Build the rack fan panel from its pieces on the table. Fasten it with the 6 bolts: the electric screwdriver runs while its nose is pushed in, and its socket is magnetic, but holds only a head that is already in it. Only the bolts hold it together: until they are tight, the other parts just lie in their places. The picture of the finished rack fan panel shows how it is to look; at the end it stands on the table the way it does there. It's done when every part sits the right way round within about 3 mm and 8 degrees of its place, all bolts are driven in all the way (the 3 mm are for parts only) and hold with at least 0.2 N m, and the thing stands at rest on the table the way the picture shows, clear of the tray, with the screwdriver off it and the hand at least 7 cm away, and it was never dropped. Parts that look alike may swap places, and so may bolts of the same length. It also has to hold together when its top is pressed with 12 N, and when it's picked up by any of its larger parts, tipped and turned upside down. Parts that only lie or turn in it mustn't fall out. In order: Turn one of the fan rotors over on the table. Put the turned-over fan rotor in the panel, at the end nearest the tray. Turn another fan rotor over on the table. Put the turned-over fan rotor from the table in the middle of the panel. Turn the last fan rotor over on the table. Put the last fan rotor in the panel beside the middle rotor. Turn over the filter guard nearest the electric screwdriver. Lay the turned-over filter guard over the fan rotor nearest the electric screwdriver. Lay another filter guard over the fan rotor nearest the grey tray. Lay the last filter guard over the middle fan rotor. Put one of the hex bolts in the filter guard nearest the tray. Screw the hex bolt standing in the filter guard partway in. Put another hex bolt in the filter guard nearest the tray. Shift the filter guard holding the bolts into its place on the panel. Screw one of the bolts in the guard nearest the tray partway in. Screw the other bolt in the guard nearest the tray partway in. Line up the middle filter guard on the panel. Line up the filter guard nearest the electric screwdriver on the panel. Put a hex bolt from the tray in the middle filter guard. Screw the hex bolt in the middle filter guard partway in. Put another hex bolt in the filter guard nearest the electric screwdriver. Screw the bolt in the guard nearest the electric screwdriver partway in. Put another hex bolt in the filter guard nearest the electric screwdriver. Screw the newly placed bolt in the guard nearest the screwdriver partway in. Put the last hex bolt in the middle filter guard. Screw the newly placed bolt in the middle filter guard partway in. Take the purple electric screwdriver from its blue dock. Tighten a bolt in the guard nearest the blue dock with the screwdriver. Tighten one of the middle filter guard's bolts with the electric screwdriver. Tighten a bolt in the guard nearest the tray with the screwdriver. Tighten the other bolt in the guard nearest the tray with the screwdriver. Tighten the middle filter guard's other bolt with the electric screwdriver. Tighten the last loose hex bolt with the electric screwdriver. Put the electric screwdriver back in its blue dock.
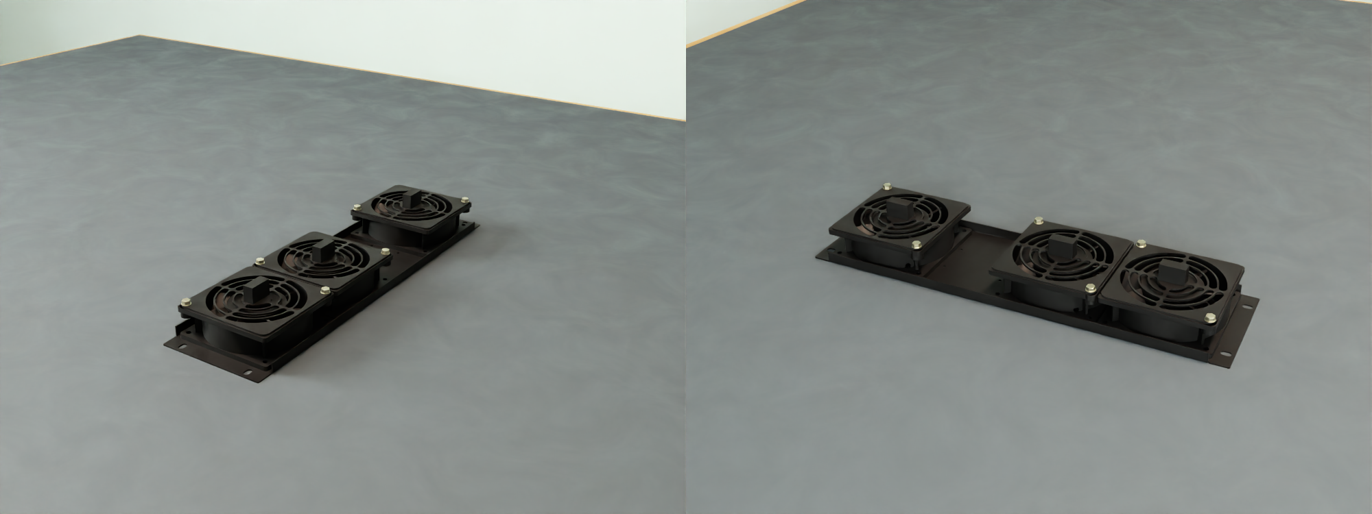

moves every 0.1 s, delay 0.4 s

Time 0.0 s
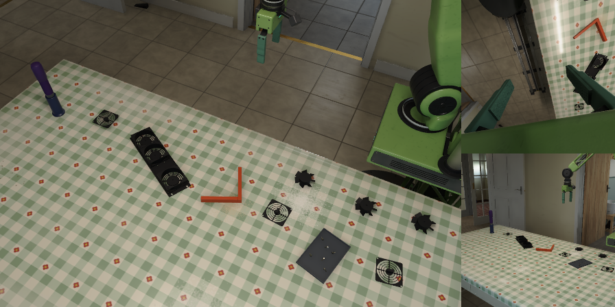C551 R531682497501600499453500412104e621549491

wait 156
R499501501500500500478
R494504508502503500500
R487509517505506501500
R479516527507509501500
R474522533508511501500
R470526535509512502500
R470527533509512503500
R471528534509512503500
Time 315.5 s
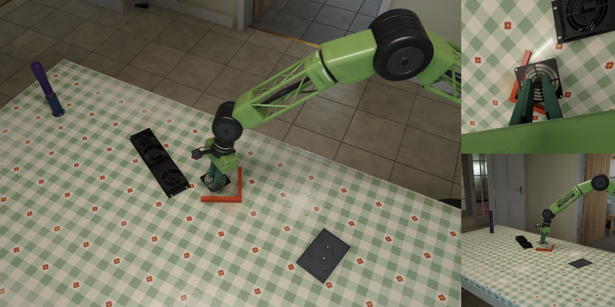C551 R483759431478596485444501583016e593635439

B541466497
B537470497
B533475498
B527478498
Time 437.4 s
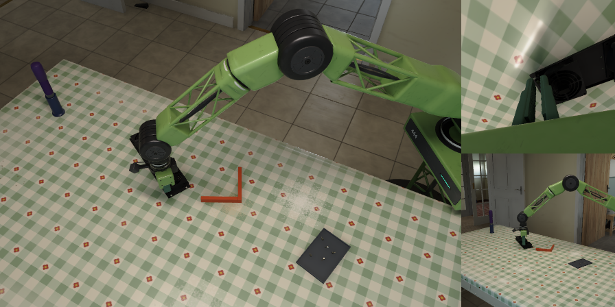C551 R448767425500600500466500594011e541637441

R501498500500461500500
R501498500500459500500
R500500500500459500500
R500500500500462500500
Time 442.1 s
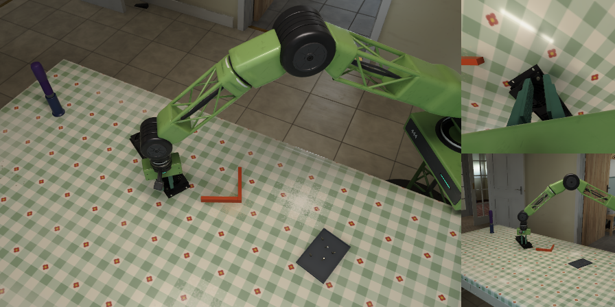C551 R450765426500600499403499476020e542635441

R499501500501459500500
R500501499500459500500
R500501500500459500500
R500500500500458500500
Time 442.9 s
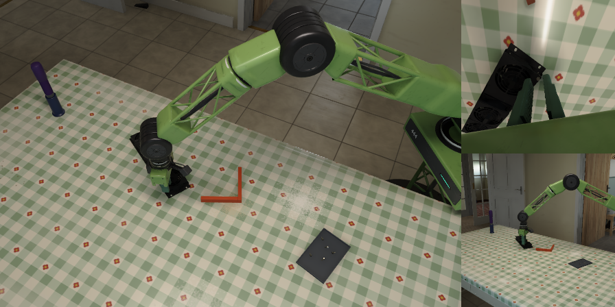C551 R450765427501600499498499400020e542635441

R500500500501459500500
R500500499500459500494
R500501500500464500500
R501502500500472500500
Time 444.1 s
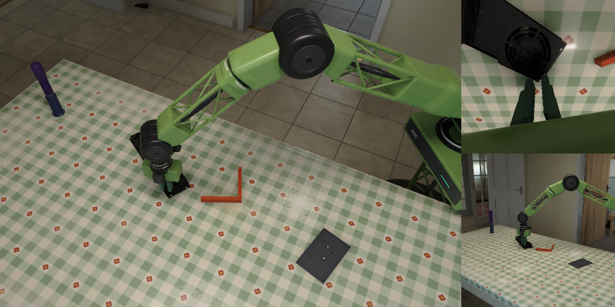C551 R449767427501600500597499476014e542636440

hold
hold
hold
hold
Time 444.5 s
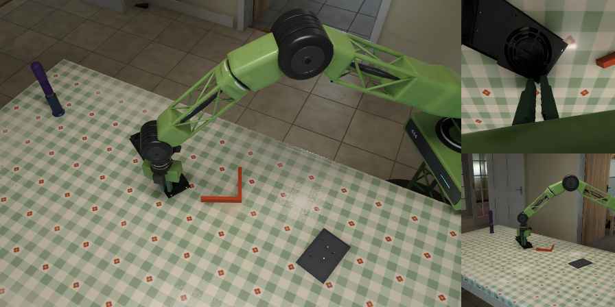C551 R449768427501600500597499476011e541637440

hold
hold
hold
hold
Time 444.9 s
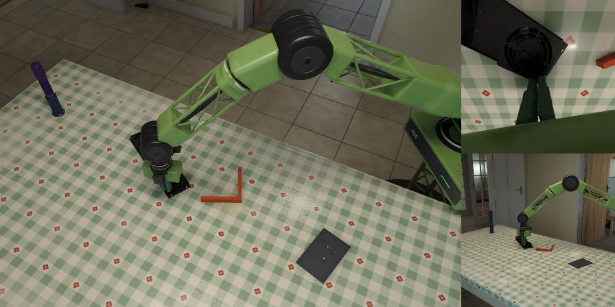C551 R449768427501600500597499476004e541637440

hold
hold
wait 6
R500501500
R500502500
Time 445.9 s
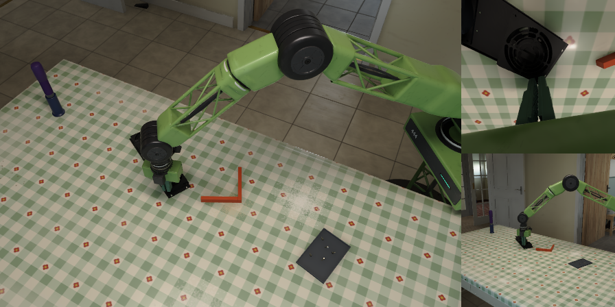C551 R449768427501600500597499476004e541637440

hold
hold
hold
hold
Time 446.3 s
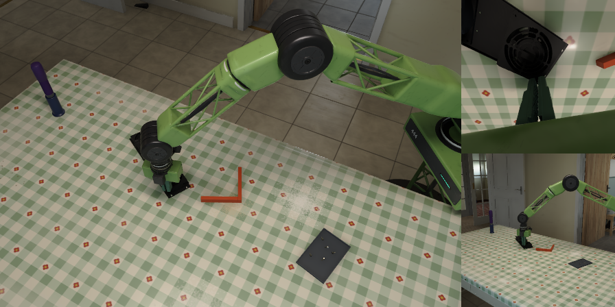C551 R449768427501600500597499476004e541637440

R500502501
R499502501
hold
R499502500500501500500
R499502500500508500500
R500502500500518500500
R500502500500523501500
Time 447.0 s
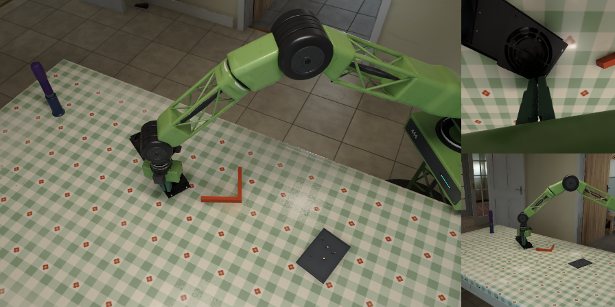C551 R449768427501600500597499476004e541637441

R500502499500524501500
R500502499500517500500
hold
R500502500
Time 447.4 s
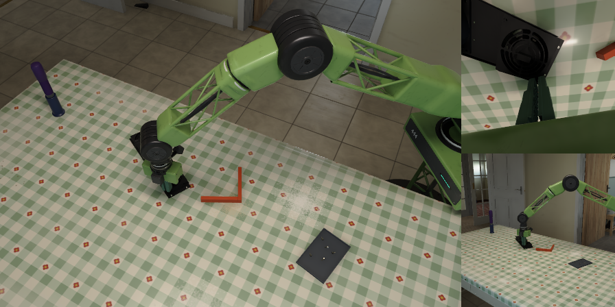C551 R449768427501600500593499464004e541637441

hold
hold
hold
hold
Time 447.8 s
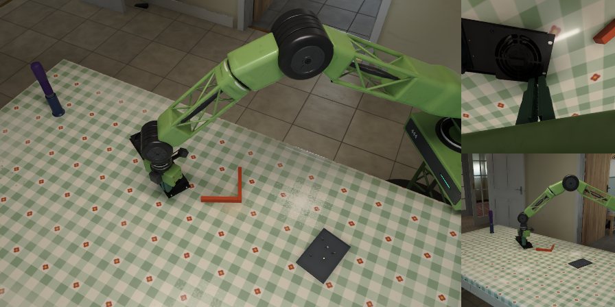C551 R449768427501600500582499443004e541637440

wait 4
R500502499500501500500
R500502499500509500500
R500502499500519500500
R500502500500529500500
R500502500499537500500
R500502500499541500500
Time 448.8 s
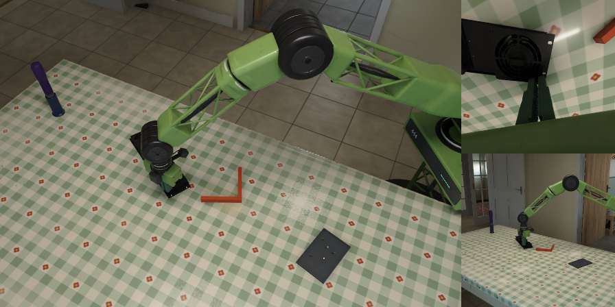C551 R449768427501600500581500441004e541637440

R500502500500542499500
R500503500500542499500
R500502500500543500500
R500502500500543500500
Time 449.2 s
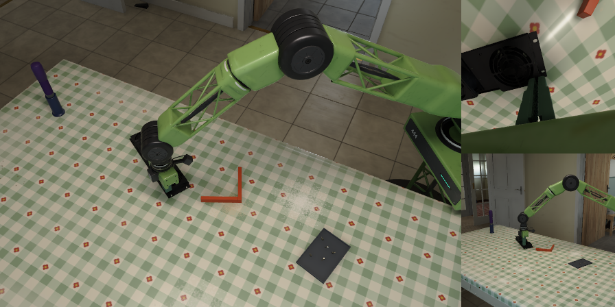C551 R450768427501600499547499412004e541637440

R500502500500542500500
R500502499499542500500
R500502499500542500500
R500502500500543500500
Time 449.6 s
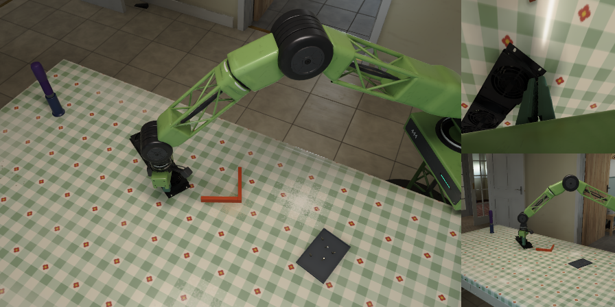C551 R450768427501600499486500401004e541637440

R500502499500543500500
R500502499499542500500
R500502499500542500500
R500502500500542500500
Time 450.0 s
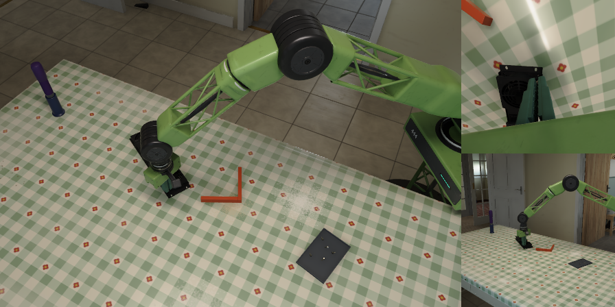C551 R450768426501600499431500428004e541637440

R499502500500542500500
R499503500499543500500
R499502500500543500500
R500502500500542500500
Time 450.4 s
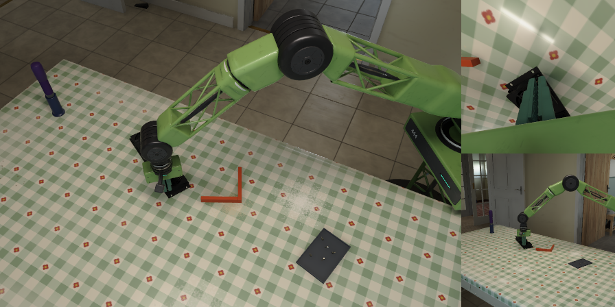C551 R450768426500600499402500482004e541637440

R500502500500542501500
R500502499500542501500
R500502499500540500500
R499502500499534499500
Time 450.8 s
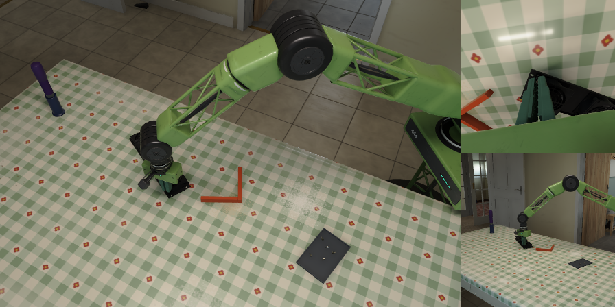C551 R449768425500600499410500543004e541637440

R499502500499525500500
R499502500500514500500
hold
hold
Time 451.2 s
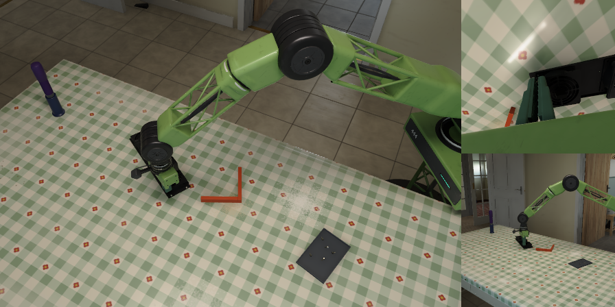C551 R449768425499600500450500586004e541637440

hold
hold
hold
hold
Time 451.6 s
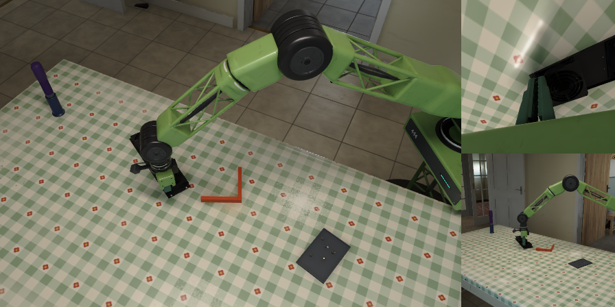C551 R449768425500600500466500594004e541637440

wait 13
R499501500
R499500500
hold
hold
hold
hold
hold
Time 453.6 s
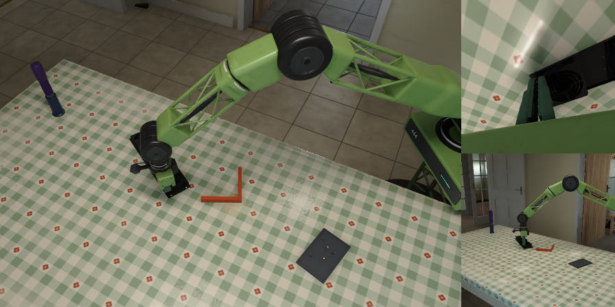C551 R448768425500600500466500594004e541637441

hold
hold
hold
hold
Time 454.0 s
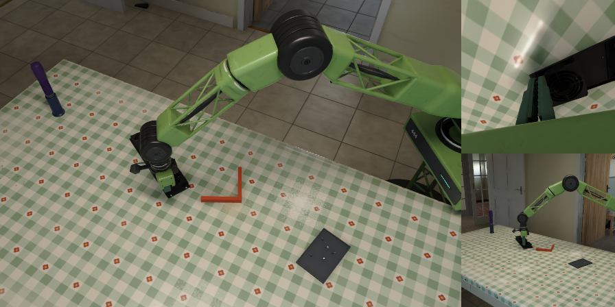C551 R448768425500600500466500594004e541637441

hold
hold
hold
R500500500500500500514
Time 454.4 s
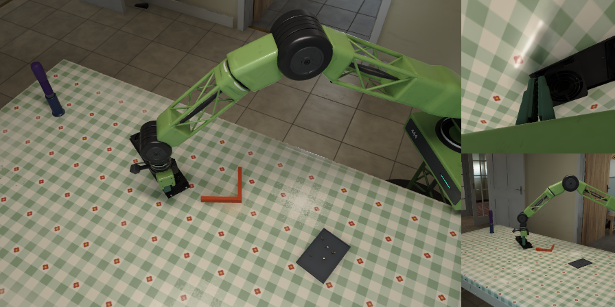C551 R448768425500600500466500594004e541637441

R500500500500500500505
hold
hold
hold
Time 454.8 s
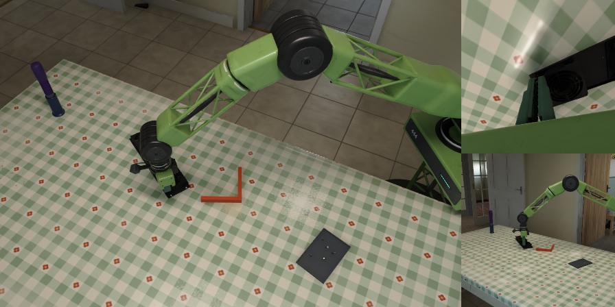C551 R448768425500600500466500594004e541637441

R500499500
R500498500
R500498500
R500498500500500500509
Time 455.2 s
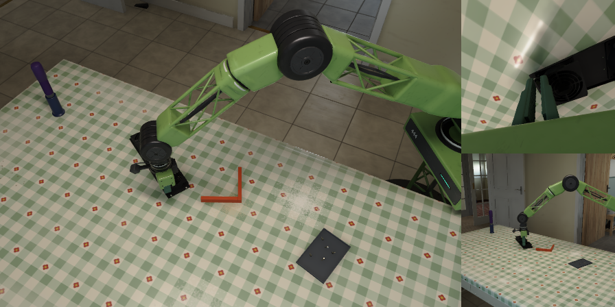C551 R448768425500600500466500594011e541637441

R500497500
R500496501500499500500
R500496501500497500500
R501497500500496500500
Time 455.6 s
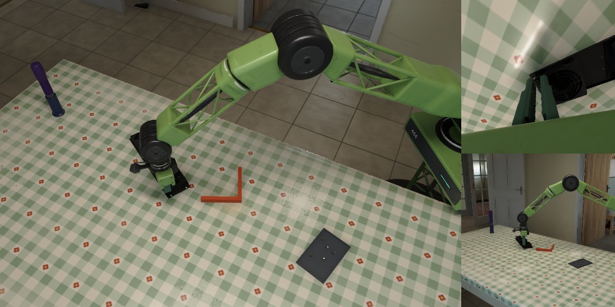C551 R448767425500600500466500594011e541637441

R501497500500496500500
R500498500
R500499500500499500500
hold
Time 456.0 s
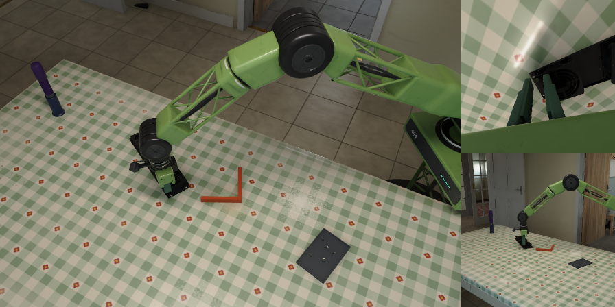C551 R448766426499600500464500593020e542636441

R500500500
hold
hold
hold
hold
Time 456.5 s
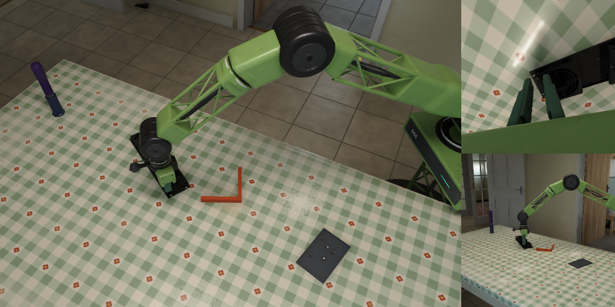C551 R449765425499600500460500592020e542635441

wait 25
R500500500500500500494
R500502499
R500503499
R500504500
R500504500
R500504500
R500503500
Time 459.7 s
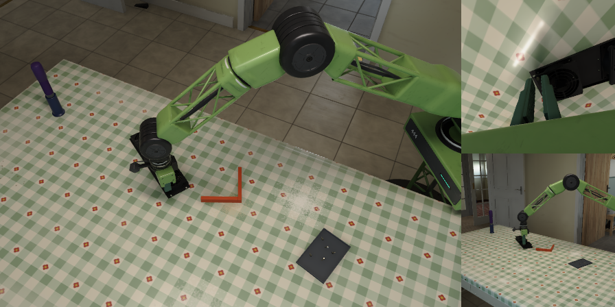C551 R449765425499600500460500592014e542636441

R500502501
R500502501500500500497
R500502500
R500500499500500500487
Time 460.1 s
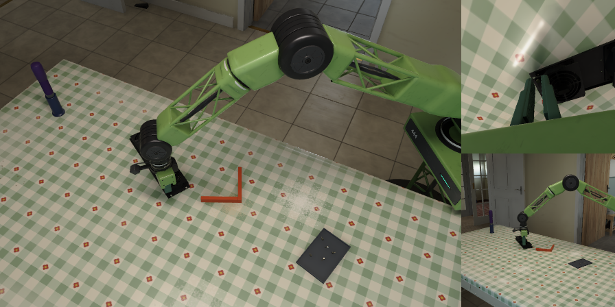C551 R449767425500600500460500592014e541637441

hold
hold
hold
hold
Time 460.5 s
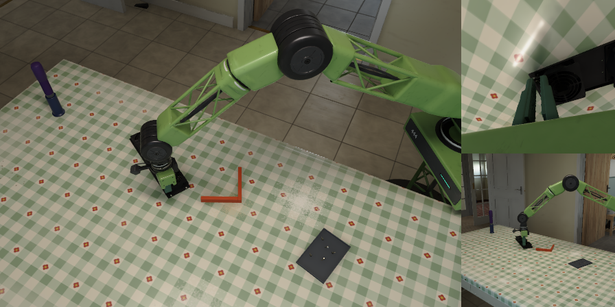C551 R449768425500600500460500592007e541637441

hold
hold
hold
hold
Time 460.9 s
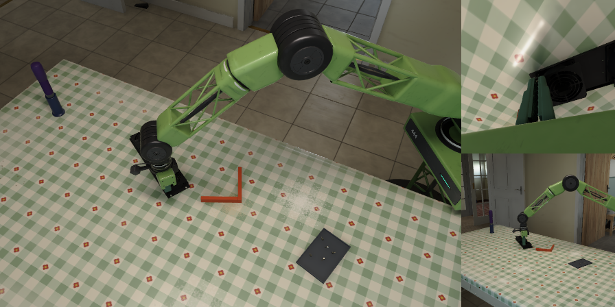C551 R449768425500600500460500592004e541637441

hold
hold
hold
hold
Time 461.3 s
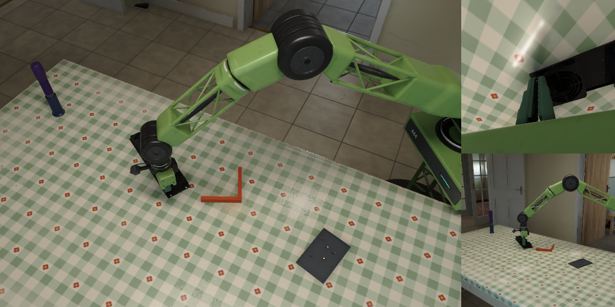C551 R449768425500600500460500592004e541637441

hold
hold
hold
hold
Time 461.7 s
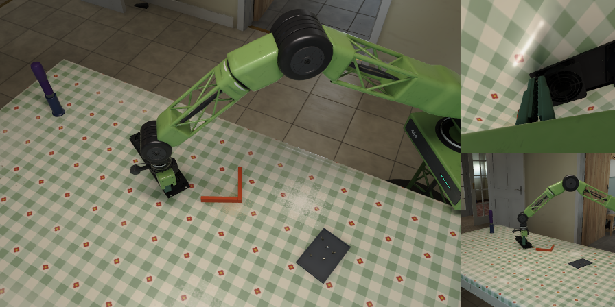C551 R449768425500600500460500592004e541637441

hold
R500500500
R500501500
hold
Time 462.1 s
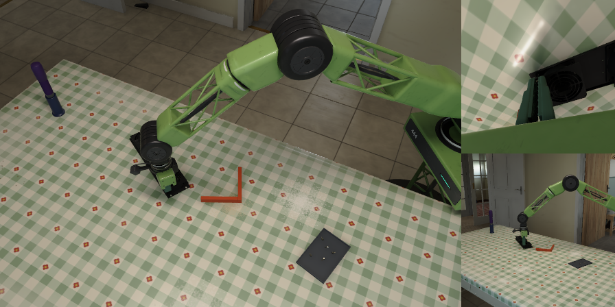C551 R449768425500600500460500592004e541637441

R500502499
hold
hold
R500502500
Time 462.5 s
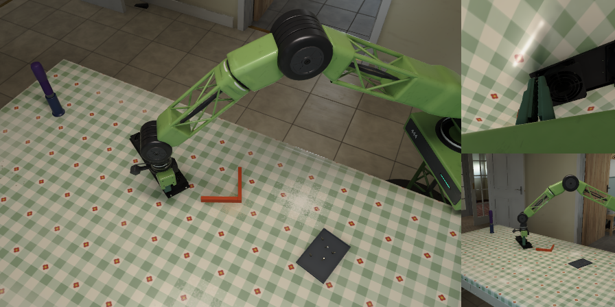C551 R449768425500600500460500592004e541637441

hold
R499502499
hold
R500502499500498500500
